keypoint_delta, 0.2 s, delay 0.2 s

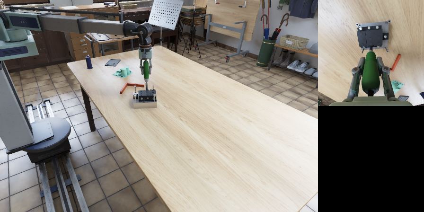R -71 479 1091, 1 100 1, -100 1 -5, 30. Base. Camera 1428, 0 55 84, 100 -1 0

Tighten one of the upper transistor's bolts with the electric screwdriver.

R501476500468500498528499501
